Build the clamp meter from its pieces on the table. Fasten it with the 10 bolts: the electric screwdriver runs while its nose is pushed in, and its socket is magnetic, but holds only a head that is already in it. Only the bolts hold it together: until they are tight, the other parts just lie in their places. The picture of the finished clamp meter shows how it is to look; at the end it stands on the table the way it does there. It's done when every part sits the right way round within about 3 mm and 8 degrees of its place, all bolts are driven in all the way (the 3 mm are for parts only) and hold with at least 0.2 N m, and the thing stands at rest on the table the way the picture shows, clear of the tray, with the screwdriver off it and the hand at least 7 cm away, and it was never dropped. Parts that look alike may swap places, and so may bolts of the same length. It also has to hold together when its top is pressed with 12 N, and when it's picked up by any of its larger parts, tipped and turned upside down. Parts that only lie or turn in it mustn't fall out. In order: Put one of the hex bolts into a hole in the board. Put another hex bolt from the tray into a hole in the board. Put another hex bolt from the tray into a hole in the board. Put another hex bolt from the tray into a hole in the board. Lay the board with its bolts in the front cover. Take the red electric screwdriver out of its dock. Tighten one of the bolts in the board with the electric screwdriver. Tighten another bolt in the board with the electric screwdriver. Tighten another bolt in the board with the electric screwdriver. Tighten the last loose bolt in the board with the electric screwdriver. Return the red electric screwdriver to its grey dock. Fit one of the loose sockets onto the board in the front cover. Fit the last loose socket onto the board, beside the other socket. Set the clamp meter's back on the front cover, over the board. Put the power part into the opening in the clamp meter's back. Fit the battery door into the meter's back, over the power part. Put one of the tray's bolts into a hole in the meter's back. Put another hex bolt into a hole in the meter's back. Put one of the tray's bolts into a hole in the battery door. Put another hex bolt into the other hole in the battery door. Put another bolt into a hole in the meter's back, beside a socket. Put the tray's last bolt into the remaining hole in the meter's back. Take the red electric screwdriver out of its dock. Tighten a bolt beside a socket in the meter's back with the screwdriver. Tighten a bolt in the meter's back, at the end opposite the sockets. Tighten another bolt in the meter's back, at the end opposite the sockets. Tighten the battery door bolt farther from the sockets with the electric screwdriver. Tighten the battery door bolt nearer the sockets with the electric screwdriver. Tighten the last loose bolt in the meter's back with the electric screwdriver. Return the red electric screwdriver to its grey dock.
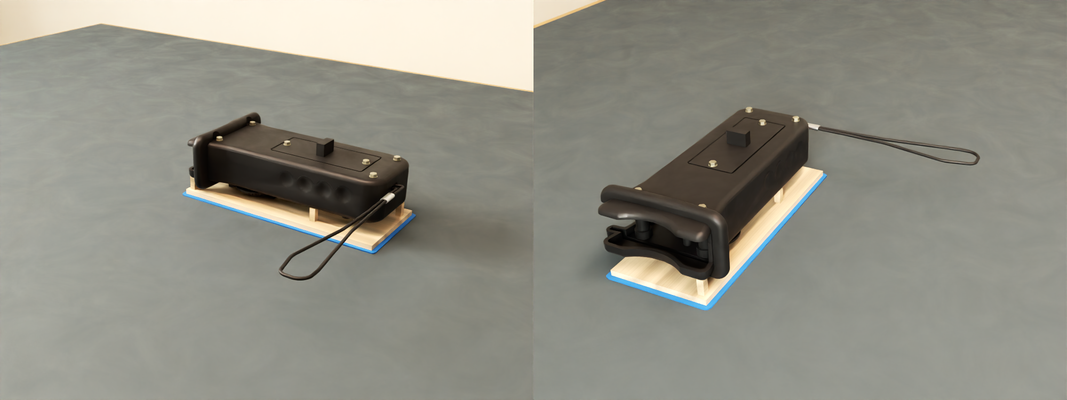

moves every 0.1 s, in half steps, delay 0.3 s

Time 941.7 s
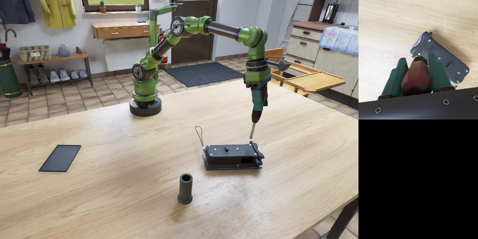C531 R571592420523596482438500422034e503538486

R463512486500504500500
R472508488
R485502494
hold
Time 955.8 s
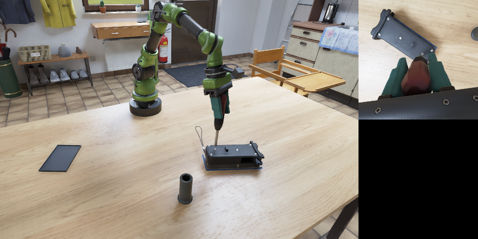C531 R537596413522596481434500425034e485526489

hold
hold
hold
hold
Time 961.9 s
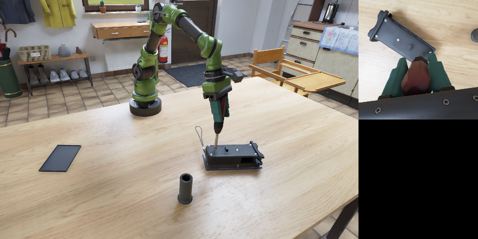C531 R538598411523595481434501425034e486527488

hold
R500504500
R500506500
R500508500
R500510500
hold
R500510500
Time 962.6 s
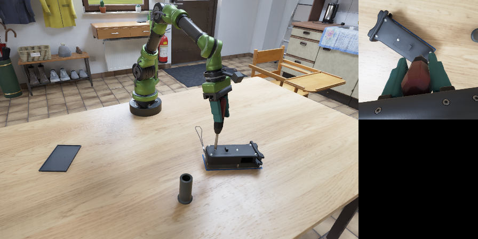C531 R538598411523595481434501425034e486527487

hold
R498510500
hold
hold
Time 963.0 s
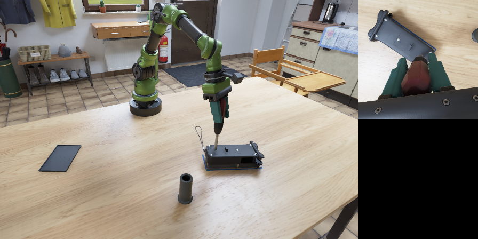C531 R538599411523595481434501425034e486527487

R500508500
hold
R500510502
hold
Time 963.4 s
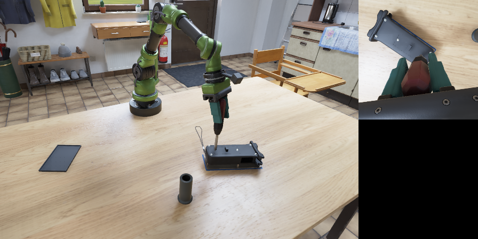C531 R538599411523595481434501425034e486527488

R500508500
hold
hold
hold
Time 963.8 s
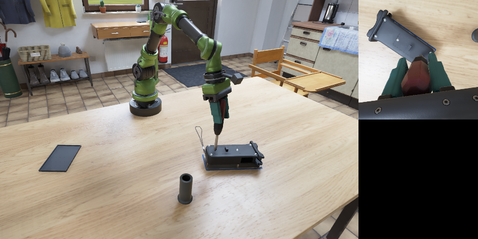C531 R538600411523595480434500425034e486527488

R498510500
hold
hold
hold
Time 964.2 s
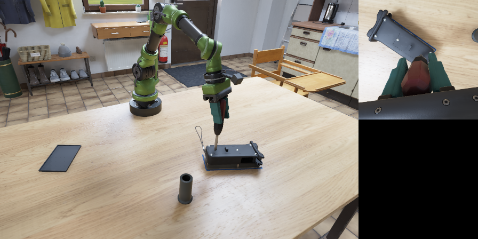C531 R538600411523595481434501425034e486527487

R500510500
hold
hold
R500510502
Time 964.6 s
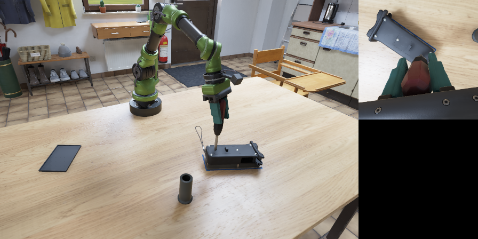C531 R538600411523595481434501425034e486527487

hold
hold
hold
R500510500
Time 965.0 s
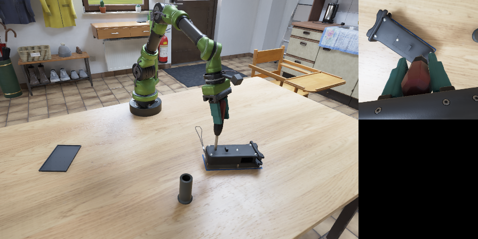C531 R538600411523595481434500425034e486527487

hold
hold
R500510500
hold
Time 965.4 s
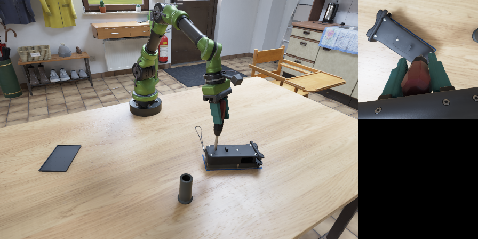C531 R538600411523595481434501425034e486527487

hold
hold
hold
hold
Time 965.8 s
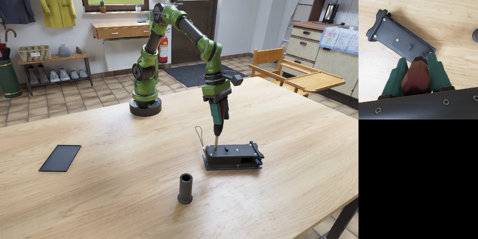C531 R538601411523595481434501425034e486528487

hold
hold
hold
hold
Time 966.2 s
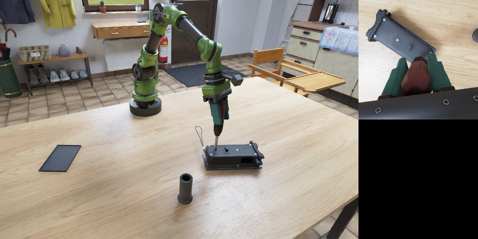C531 R538601411523595481434501425034e486528487

hold
hold
hold
hold
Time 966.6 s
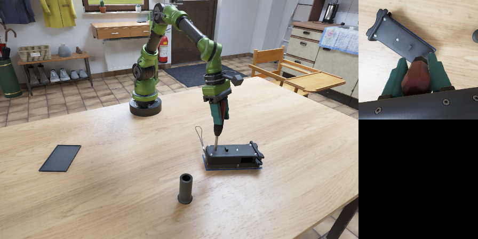C531 R538601411523595481435501424034e486528487

hold
hold
hold
hold
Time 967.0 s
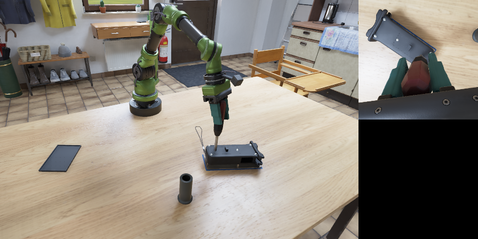C531 R538601411523595481434501425034e486528487

hold
hold
hold
hold
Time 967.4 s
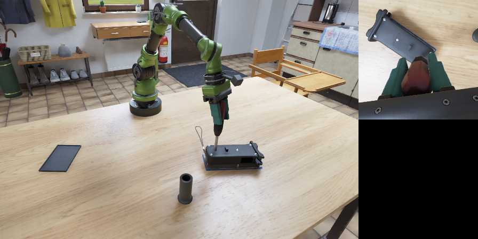C531 R538601411523595481434501425034e486528487

hold
hold
R500506500
R498498500
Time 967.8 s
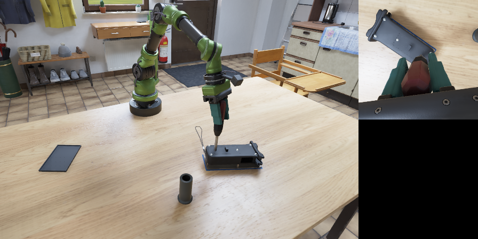C531 R538601411523595481434501425034e486528487

R498492500500498500500
R498496502500494500500
R500484502500490502500
R500454502
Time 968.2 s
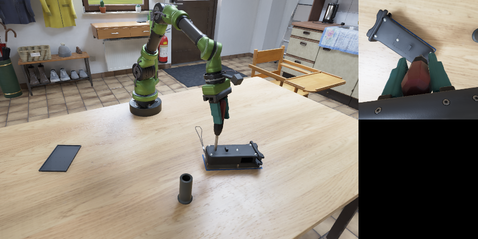C531 R538600411523595481435501424034e486527487

R499440504
R491468509500502500500
R482502517500504500500
R477516522500506500500
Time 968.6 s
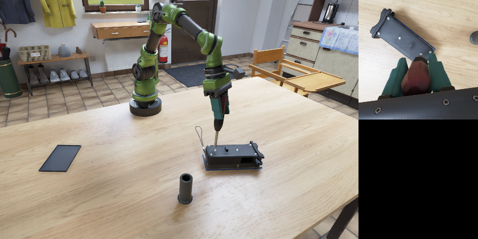C531 R538592412523596482438500421034e485527488

R475516524500506500500
R479514522500504500500
R484510517500502500500
R493504509500502500500
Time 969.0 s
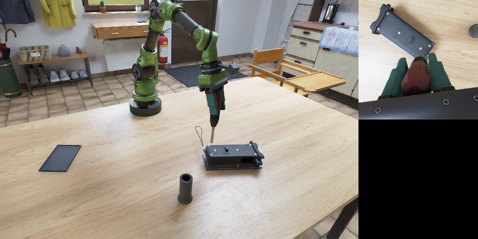C531 R534594416523596481436500423034e482525491

R498500502
hold
hold
hold
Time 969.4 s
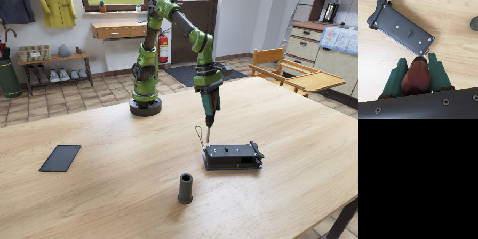C531 R531596419523595481434500425034e480523494

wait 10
R503500495
R511500490
R511500490
hold
R502500500
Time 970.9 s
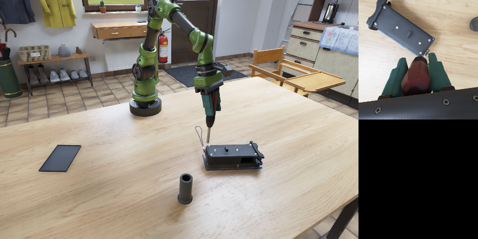C531 R532596418522595481434500425034e480523494

R500502500
R500504500
hold
hold
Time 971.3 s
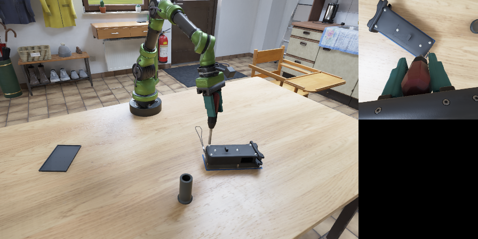C531 R533597417523595481434500425034e481524493

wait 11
R500500502
hold
R500500500
hold
R498500500
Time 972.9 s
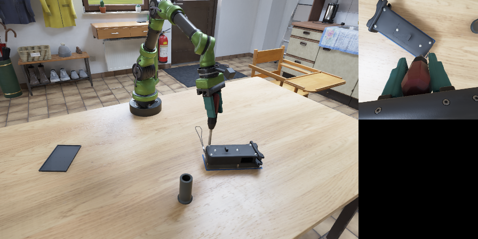C531 R533598417522596481434500425034e482524493

R498500500
R498500500
hold
hold
R498500500
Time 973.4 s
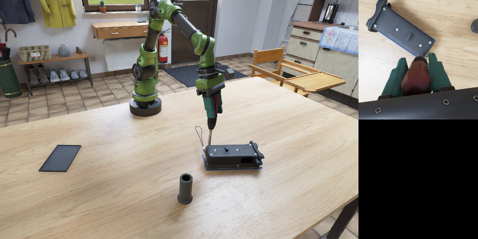C531 R533598417523595481434500425034e482524493

hold
R498502500
R500502500
R500504500
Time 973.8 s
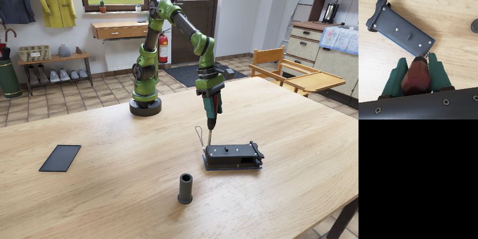C531 R533598417523595481434500425034e481524493

R500506500
R502508500
R502508500
R500508500
R500510500
R500510500
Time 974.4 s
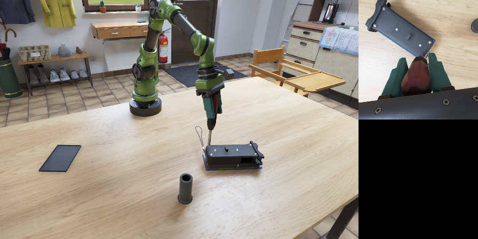C531 R533598417523595481434500425034e482524493

R500510502
R500510502
hold
R500508500
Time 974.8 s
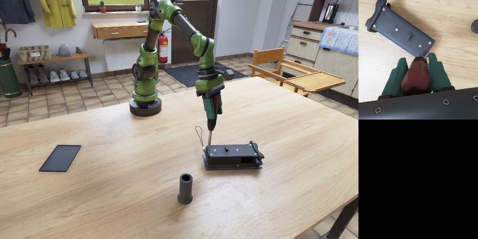C531 R533599417523595480434500425034e482524493

hold
R498508500
R498508502
R500508502
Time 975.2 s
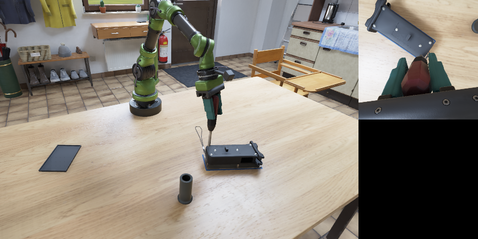C531 R533599417523595480434500425034e482524493

R500510502
hold
hold
R500508500
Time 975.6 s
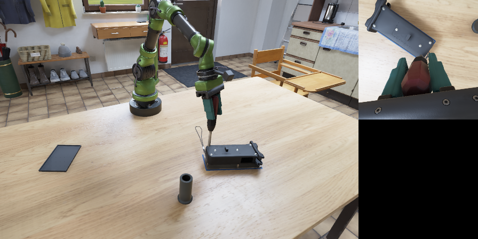C531 R533600417523595480434500425034e482524493

R500510500
hold
hold
hold
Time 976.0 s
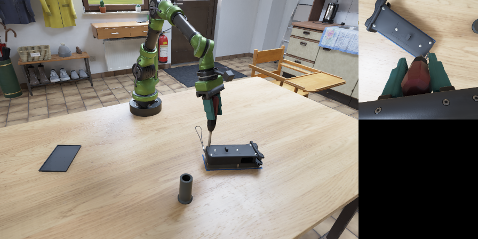C531 R533600417523595480434500425034e482524493

R500510500
hold
hold
hold
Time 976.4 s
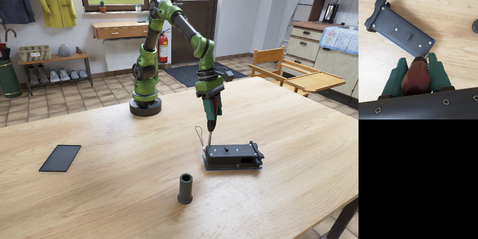C531 R533600417523595480434500425034e482524493

R500510500
hold
hold
R500510500
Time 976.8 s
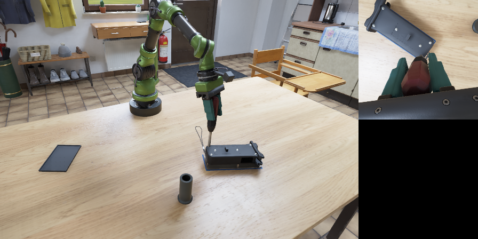C531 R533600417523595481434500425034e482524492

hold
hold
R500510500
R498510502
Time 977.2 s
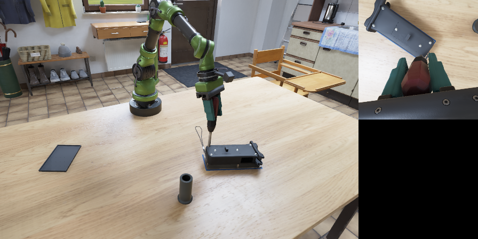C531 R533600417523595481434500425034e482524492

hold
hold
hold
hold
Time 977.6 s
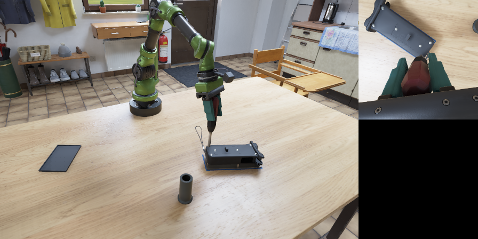C531 R533601417523595480434500425034e482524492

hold
hold
hold
hold
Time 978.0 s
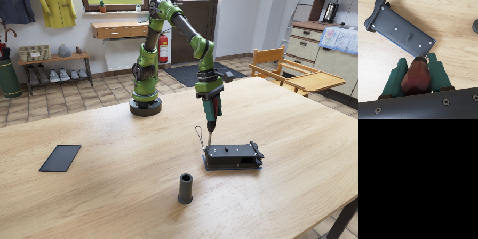C531 R533601417523595480434500425034e482524492

hold
hold
hold
hold
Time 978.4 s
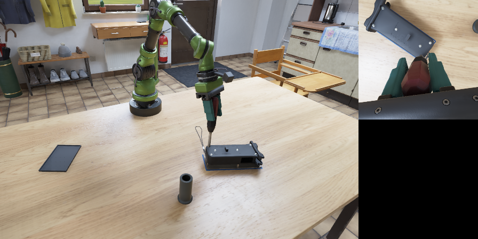C531 R533601417523595480434500425034e482524492

hold
hold
hold
hold
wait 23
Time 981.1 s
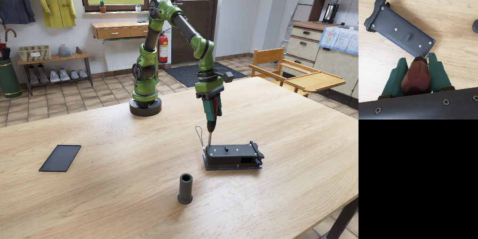C531 R533601417523595480434500425034e482524492

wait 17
R500500500
R500492500
R500496500500494500500
R500492502500490500500
R500464502
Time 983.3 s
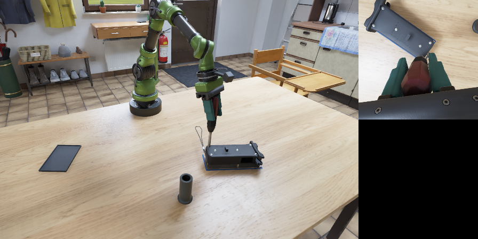C531 R533600417523595480434500425034e482524492

R500438500500498502500
R498458490
R499494478500502500500
R499516466500506500500
